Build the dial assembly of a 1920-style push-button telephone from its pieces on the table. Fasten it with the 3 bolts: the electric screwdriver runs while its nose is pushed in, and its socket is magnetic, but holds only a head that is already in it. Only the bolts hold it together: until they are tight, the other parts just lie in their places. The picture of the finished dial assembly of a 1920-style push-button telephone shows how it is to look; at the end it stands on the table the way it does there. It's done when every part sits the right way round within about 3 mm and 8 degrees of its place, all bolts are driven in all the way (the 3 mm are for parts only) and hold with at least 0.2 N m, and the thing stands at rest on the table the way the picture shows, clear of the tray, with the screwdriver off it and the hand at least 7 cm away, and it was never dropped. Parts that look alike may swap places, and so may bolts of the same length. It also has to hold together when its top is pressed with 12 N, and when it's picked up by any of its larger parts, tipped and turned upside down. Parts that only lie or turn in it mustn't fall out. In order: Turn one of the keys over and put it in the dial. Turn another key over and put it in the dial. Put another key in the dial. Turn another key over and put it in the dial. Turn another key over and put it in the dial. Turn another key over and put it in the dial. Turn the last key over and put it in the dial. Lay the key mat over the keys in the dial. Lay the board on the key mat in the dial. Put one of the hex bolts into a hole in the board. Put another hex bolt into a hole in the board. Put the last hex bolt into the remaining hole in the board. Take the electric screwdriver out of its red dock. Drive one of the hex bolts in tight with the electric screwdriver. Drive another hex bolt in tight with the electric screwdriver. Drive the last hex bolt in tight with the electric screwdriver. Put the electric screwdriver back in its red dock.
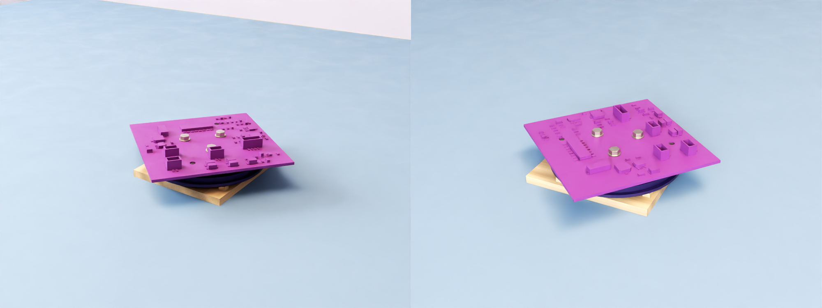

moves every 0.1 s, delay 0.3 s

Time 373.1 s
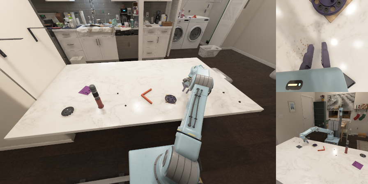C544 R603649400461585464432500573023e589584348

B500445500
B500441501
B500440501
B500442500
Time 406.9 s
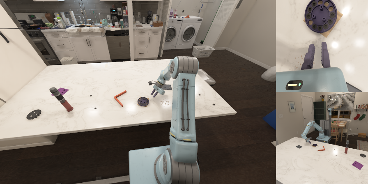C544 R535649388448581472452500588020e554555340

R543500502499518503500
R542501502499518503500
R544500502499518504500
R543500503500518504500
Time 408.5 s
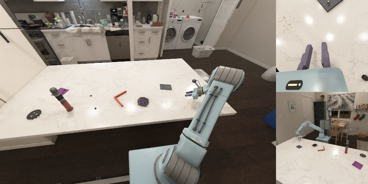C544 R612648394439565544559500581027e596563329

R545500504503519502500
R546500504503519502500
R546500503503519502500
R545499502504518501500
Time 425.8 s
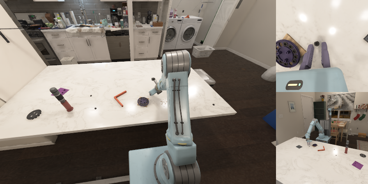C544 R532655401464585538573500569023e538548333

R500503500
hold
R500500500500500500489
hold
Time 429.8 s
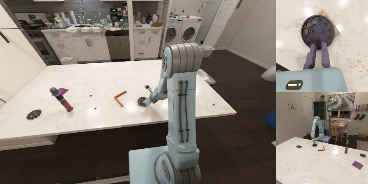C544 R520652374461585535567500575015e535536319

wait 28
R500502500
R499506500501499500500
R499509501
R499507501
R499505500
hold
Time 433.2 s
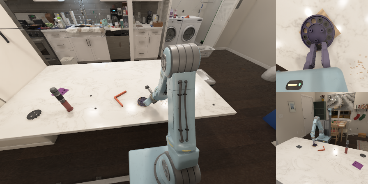C544 R519654374461585536566499575015e535538320

hold
hold
hold
hold
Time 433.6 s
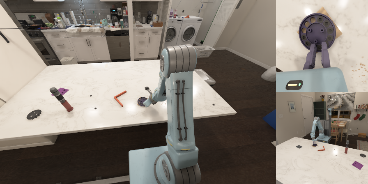C544 R519656374460585536566499575015e534539321

hold
hold
hold
hold
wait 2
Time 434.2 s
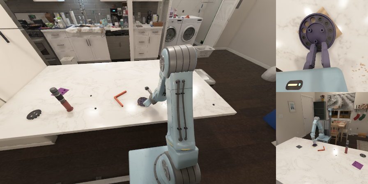C544 R519656374460585536566499575015e534539321

hold
R500500501500500500515
R500500501500500500504
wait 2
R501499500
R501495501
R502491502
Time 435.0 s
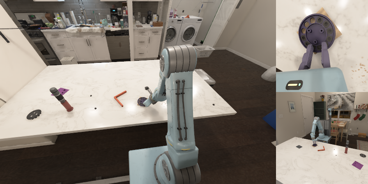C544 R519656374460585536566499575020e534539322

R503487503
R504484505
R503488504
hold
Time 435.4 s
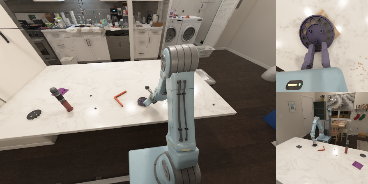C544 R520653375460585536566499575020e536537319

hold
hold
hold
hold
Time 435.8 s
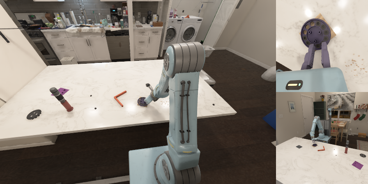C544 R521649376460585536566499575020e536535317

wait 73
R504500500501501501500
R511500499501502501500
R521500497501504501500
R531500496502506502500
R541499497502507502500
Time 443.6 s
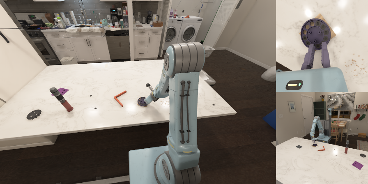C544 R522649376460584537567499574020e538535317

R546499497503507503500
R548500498503508503500
R550500498503509502500
R550499497503509502500
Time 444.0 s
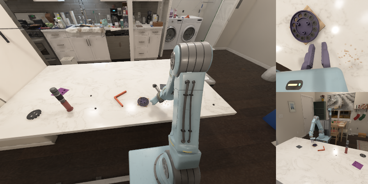C544 R537649375461582542573499568020e545535317

R550500495503509503500
R548500495503508502500
R549499496504508502500
R549499496504509502500
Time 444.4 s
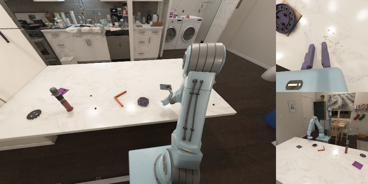C544 R559649374464578551582499558020e556536318

R549499496503509502500
R550499497504509502507
R552500497504509502500
R551500497504508501500
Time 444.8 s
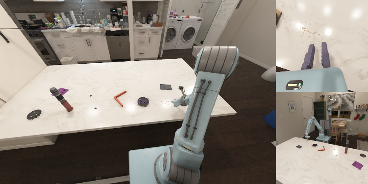C544 R581648372469574560589500547020e567539319

R549499497504508501500
R550499496504509501500
R550499496504509501500
R551498496504509501500
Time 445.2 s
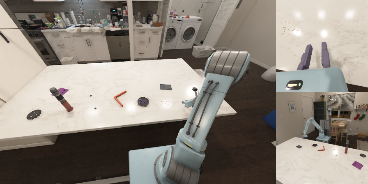C544 R603648371475570567594500535027e579543319

R551498496504509501500
R552497495504509501500
R551498495504509500500
R550500496504509500500
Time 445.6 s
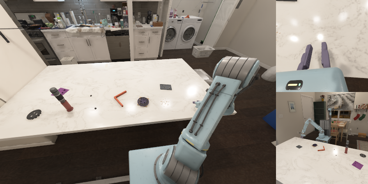C544 R626647369484565574598500522027e590548318

R550500497504508500500
R550500497504508500500
R549501497504509500500
R540505498504507500500
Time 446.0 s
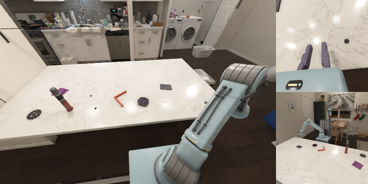C544 R648647368493560579600500509027e600556318

R522512498502504500500
R507514499
R500508501
hold
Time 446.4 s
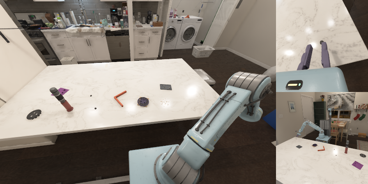C544 R667648367501556583600500498027e609564317

hold
hold
hold
hold
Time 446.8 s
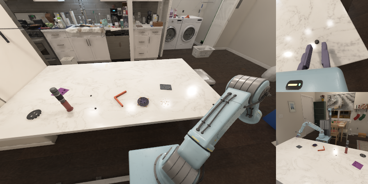C544 R668651367502556583600500497027e610565318

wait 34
R498504505
R495509512
R494512515
R495512514
R497511509
R498510504
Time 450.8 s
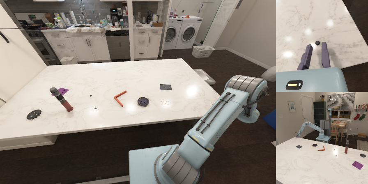C544 R666654370502556583600500498027e609567320

R499506500
R500503500
hold
R500500500500500499483
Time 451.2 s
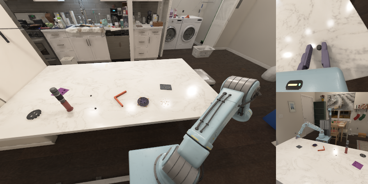C544 R665658374502556583600500497027e609570322

hold
hold
hold
hold
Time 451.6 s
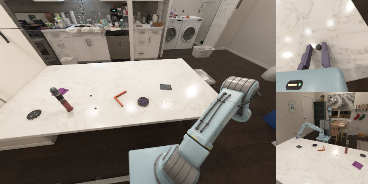C544 R665659374503556583600499497016e609570323

hold
R500500500500500500490
hold
hold
hold
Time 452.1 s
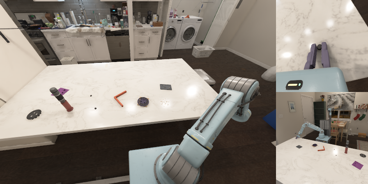C544 R665659374503556583600499497014e609570323

hold
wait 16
R499497500
R498486501
R493477502498498500500
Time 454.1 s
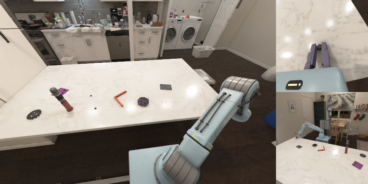C544 R665659374503556583600499497014e609570323

R481480504494493500500
R470489506490488500500
R465496508489486500500
R464500509488485499500
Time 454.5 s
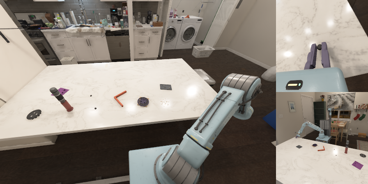C544 R661652374499559580600499502014e605564322

R463503509488485498500
R463503508488485497500
R463502508489485497500
R464502508489486496500
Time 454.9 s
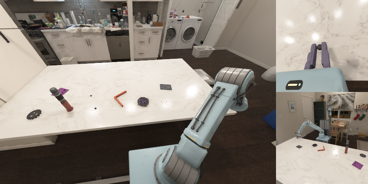C544 R645651378484572567597499524014e596559325

R464502507489486495500
R465501507489485495500
R466502508489485495500
R466502508490486494500
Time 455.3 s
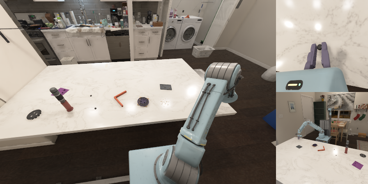C544 R629652381476584549589499545014e585556330

R465502508491486493500
R465501508491485492500
R466501508491485492500
R467501508491486492500
